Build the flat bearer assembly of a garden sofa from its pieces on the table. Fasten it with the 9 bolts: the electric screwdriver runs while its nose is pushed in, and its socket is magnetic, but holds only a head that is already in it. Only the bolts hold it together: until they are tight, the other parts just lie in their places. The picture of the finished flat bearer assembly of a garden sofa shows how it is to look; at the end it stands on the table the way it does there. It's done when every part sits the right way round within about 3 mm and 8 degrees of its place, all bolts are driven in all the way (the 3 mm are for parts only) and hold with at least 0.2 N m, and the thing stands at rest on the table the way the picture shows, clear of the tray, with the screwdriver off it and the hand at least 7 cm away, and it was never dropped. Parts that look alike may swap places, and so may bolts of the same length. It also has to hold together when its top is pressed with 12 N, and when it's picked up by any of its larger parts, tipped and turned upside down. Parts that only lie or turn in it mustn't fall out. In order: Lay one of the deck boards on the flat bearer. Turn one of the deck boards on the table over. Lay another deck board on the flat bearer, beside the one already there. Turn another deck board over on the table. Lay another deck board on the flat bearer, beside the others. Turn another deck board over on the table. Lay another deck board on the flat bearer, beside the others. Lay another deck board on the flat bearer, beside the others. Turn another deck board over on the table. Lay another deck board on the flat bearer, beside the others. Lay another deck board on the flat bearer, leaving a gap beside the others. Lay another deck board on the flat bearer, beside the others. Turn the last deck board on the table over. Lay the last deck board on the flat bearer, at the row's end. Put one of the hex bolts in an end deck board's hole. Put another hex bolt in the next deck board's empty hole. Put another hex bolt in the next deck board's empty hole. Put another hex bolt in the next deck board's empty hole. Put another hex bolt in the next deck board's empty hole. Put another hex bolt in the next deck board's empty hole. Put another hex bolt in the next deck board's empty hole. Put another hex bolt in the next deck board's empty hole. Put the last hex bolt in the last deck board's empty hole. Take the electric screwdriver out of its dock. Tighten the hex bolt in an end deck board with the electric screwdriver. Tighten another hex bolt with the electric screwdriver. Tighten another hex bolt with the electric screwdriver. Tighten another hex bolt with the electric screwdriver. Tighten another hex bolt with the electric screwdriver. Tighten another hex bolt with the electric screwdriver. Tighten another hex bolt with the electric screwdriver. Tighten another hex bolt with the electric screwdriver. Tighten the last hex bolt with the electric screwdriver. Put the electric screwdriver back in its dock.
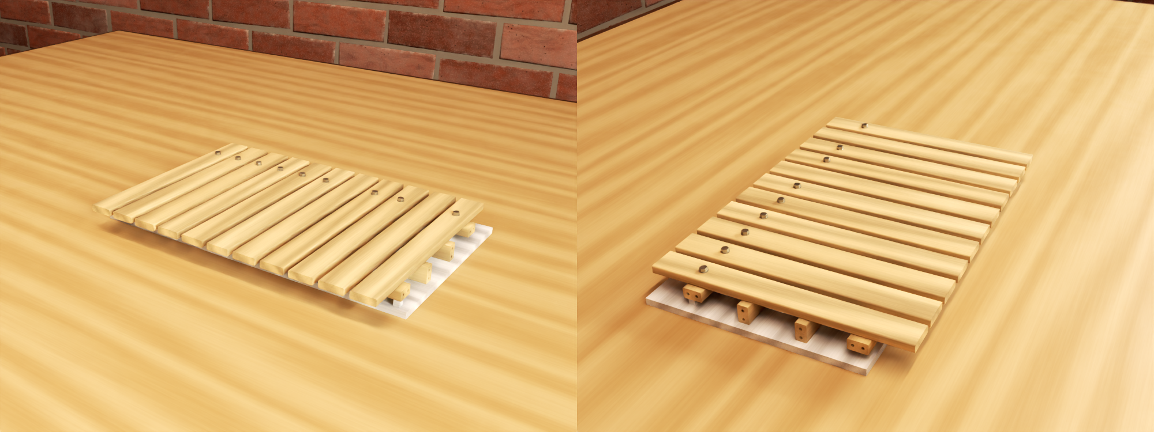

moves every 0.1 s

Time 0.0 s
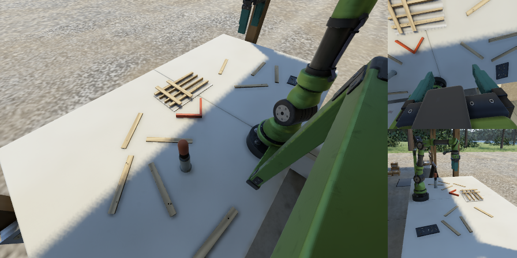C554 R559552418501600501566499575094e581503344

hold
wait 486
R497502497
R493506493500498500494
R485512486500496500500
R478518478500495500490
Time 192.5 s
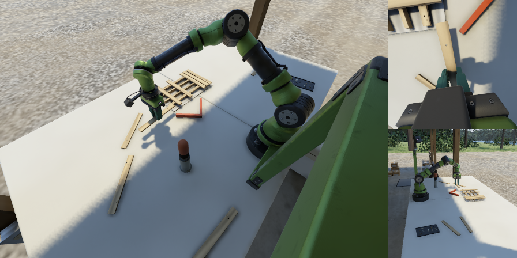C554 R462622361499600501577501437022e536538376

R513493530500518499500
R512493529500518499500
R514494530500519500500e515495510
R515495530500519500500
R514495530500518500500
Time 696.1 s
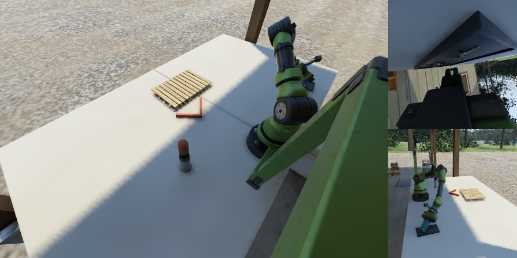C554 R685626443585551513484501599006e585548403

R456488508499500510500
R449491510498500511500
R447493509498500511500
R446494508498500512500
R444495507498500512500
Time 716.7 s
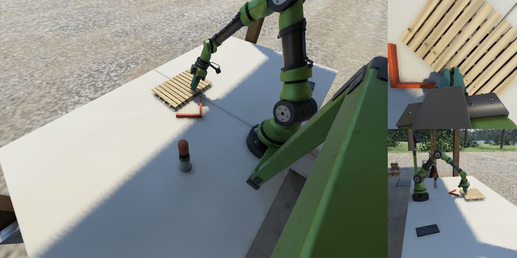C554 R504622418466594496486499599011e566520378

R526488513500507497505
R536490518500510496500
R543493522500511495503
R547496522500512495500
R549498522500512495500
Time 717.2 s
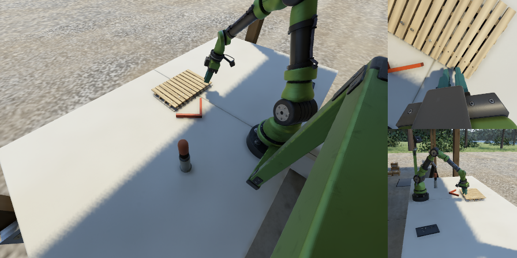C554 R525618428473596502506499600016e572516374

R549498521500512494500
R549498519499512494503
R549498517499512495500
R549498517499512495504
R549498516499511495500
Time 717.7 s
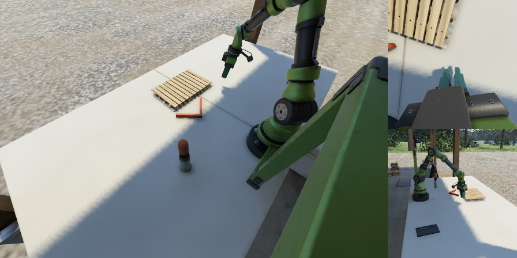C554 R551617438483598505528499596018e578515374

R549500515498511495505
R551501515498512495500
R552501514498512495500
R553500512498511495500
R552500510498511495503
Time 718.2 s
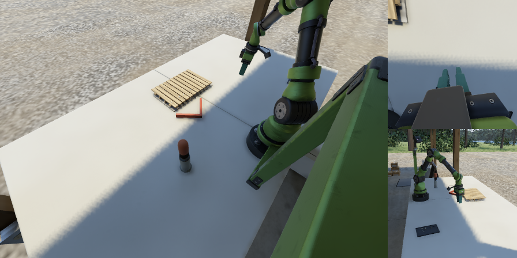C554 R579617445493600504547500588022e583517378

R552501509498511496500
R551503507497511496500
R551503506497512496500
R551503505497512496500
R551503503497511496500e508511512
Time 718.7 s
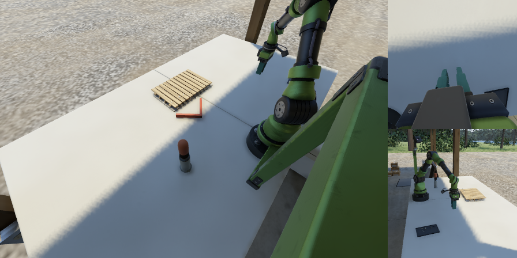C554 R607618449501600499565500576022e590521383

R551503501497511496503e504513513
R551503500497511496500
R552503498496511496505e508517515
R553503497496511496500e506520517
R552504496497511497500e507523518
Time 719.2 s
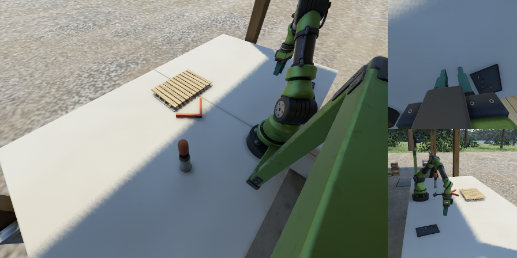C554 R632620448506600492578500563027e594530391

R552504495497511497500e511526518
R552505494496511497500e514530518
R552505493496511497500e517535518
R549507493496511497503e519537516
R540509493497509498500e519535512
